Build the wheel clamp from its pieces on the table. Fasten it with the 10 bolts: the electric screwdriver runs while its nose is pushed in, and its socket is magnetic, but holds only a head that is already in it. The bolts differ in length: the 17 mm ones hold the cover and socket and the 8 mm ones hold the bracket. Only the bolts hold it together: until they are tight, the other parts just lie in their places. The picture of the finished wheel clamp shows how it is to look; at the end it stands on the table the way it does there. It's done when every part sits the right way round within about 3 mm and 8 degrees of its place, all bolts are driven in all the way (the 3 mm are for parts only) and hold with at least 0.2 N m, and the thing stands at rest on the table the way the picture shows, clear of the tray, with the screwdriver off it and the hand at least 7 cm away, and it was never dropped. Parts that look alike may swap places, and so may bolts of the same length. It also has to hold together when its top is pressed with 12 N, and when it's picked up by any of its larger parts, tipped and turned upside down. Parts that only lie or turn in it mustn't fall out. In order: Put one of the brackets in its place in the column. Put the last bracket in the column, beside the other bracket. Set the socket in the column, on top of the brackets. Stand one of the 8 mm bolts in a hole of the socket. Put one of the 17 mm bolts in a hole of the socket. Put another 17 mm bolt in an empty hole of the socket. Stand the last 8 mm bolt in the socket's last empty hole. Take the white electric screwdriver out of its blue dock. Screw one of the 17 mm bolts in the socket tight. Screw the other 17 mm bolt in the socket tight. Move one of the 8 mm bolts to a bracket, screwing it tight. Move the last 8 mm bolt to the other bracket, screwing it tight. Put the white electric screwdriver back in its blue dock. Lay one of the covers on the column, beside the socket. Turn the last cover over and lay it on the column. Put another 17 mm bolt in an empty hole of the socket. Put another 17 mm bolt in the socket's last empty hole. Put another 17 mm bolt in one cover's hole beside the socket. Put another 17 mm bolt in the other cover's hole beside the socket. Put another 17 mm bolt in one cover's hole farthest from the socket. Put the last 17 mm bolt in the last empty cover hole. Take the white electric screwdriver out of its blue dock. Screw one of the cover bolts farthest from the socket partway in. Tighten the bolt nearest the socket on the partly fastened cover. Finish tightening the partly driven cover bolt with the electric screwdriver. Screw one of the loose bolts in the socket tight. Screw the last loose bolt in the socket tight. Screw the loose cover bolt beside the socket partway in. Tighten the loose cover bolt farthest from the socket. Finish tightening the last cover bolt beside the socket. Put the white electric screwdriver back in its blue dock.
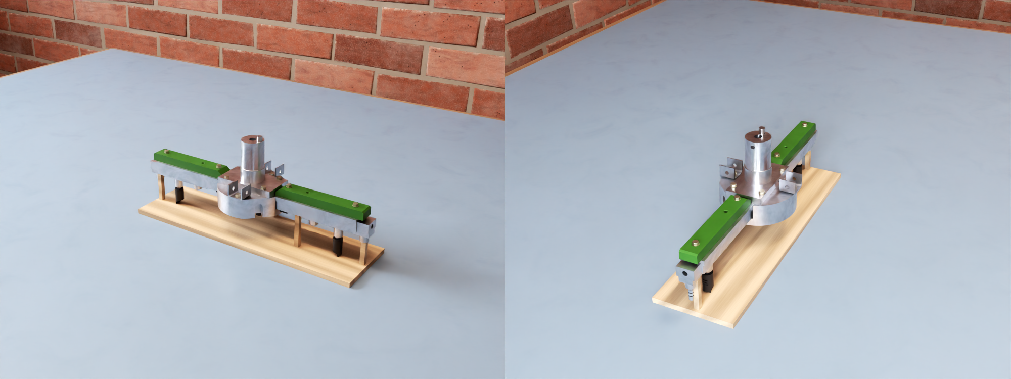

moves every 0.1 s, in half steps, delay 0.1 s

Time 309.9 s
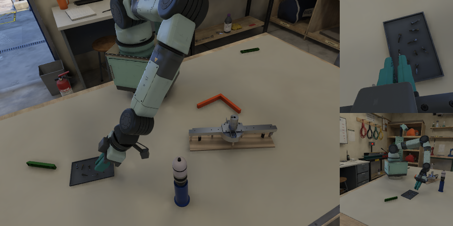C543 R435654356433574491486500599010e511548400

R482520502500506507500
R493516500
R499510502499500502500
hold
hold
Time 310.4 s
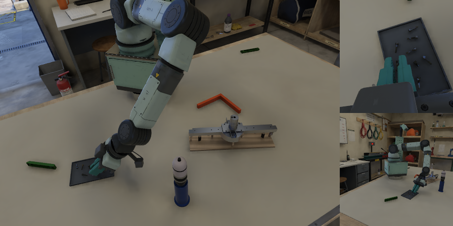C543 R430659357429570493491500600010e511558399

hold
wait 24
R498504499500498500500
R495508497
R495510497500498500500
R498508499
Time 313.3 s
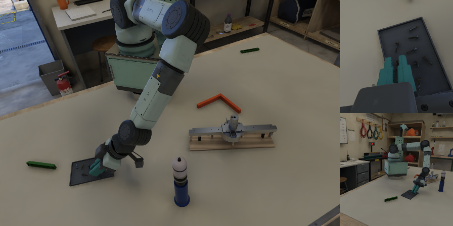C543 R429660356429570492489500599010e511559399

R500508500
hold
R500504500
hold
R500504500
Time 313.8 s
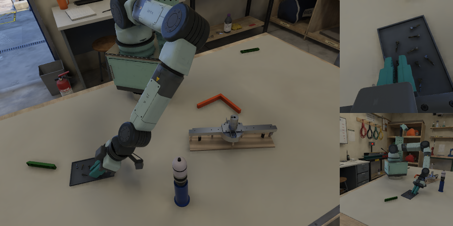C543 R429662356429570492489500599010e511560398

hold
R500502500
R500500500
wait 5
R500500500500500500490
hold
hold
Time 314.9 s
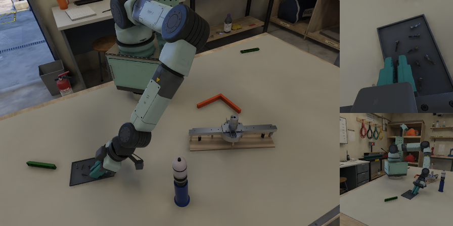C543 R429662356429570492489500599006e511561398

hold
hold
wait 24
R500494500
R502488501
R511482498501496496500
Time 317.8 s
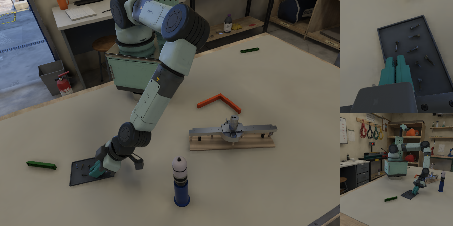C543 R429661356429570492489500599006e511560398

R524476497501490491500
R541470496503484488500
R558466493505478482500
R579468490508470474500
R594472493510464471500
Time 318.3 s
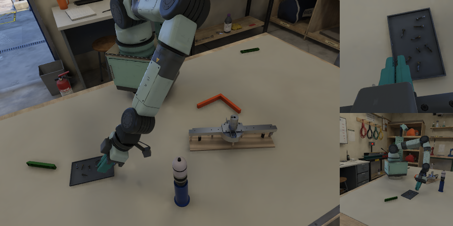C543 R440653355440578484474499597006e511547401

R600476495513462470500
R603478497514462468500
R605478501516462470500
R607478502519462472500
R609476506521460473500
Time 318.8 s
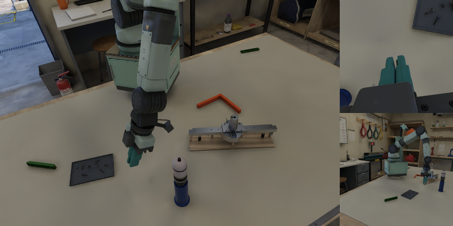C543 R468647355470593479441499581006e499523406

R607476509522460474500
R604478514526462476500
R606478518527462477500e433496484
R601478522528464480500
R601478525528462483500
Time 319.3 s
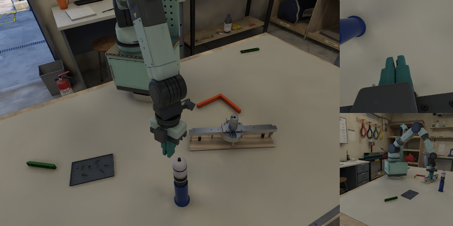C543 R497640359496600495416499554006e481515404

R598478527529464486500
R601478529531464487500
R595480530531464490500
R596480533531464490500
R594480536531464494500
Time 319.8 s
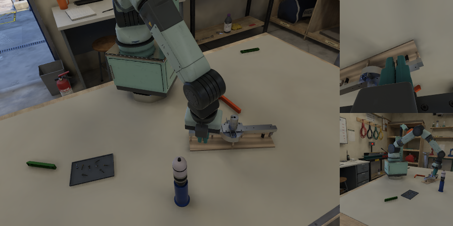C543 R524634367504597523402499521006e479522399

R591480540531464497500
R589480540530464498500
R588480542530466498500
R574492537526470501500
R561506534522474503500
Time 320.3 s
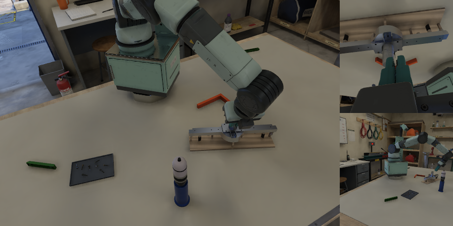C543 R548628378494587549401500488006e494538396

R544520525517482504500
R531530518511486502500
R518542512506492502500
R508548506
R502544501
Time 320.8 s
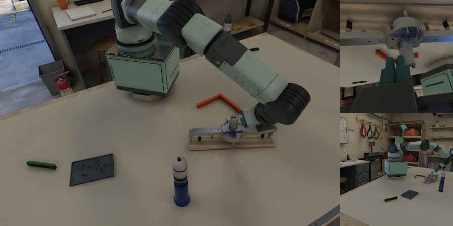C543 R557636383484580558403500474006e509556397

R500534500
R498528499
R501522498
R501514498
R500508500
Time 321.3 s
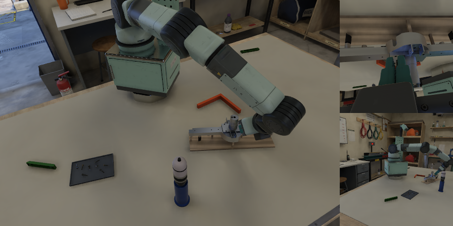C543 R558644383484580558403500474006e510563397

hold
hold
R500500500
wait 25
R500502500
R502504501
R501504503
hold
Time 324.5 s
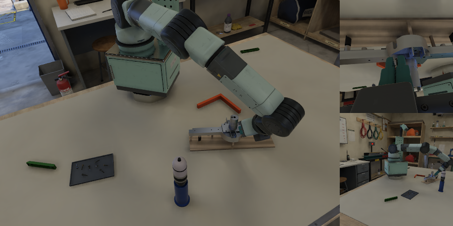C543 R558645383484580558403500474006e510564397

R500502500
hold
R500502500
R498502499
R500504500
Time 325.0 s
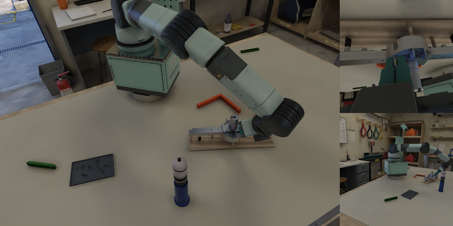C543 R558645383484580557403500474006e511564397

R500504500
R500504500
R500504500
R502504501
R502504501
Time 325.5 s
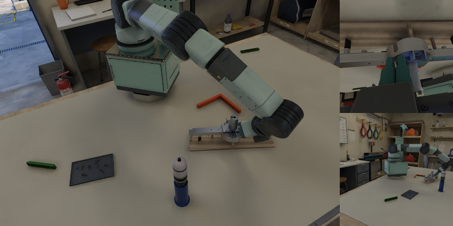C543 R558646383485580557403500474006e511565397

R500504500
R500504500
hold
hold
hold
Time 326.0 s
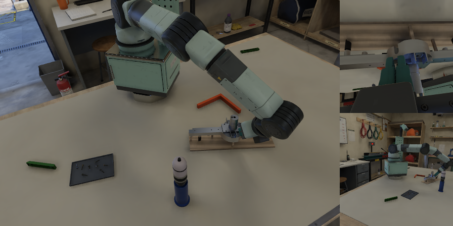C543 R558647383484580557403500474006e511566398

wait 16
R500500500500500500515
R500500500500500500505
hold
hold
hold
hold
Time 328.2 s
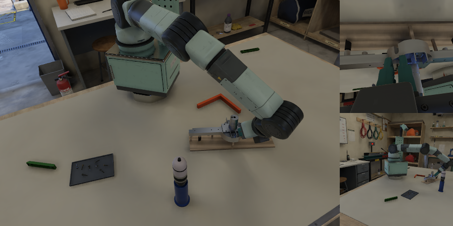C543 R558647383484580557403500474011e511566398

hold
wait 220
R498496499
R499490497
R501478496
R501466496
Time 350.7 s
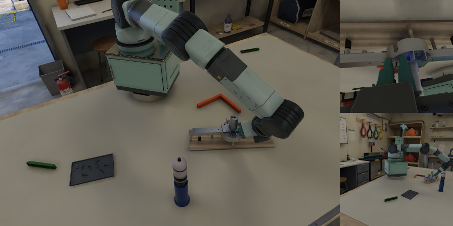C543 R558646383484580558403500474011e511565398

R494458491498500499500
R484456484494500498500e475456490
R470460477489498498500
R453470473485498497500
R436486467480498494500
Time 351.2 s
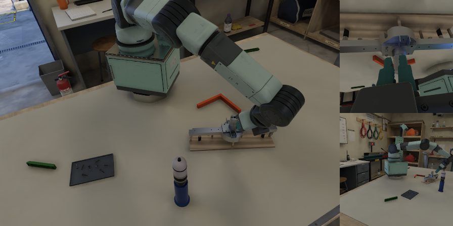C543 R553635379485584552404500473011e506554396

R421500459476498493500
R410510459473498494500
R407514462471498493500
R402516466471498490500
R402514470472498491500
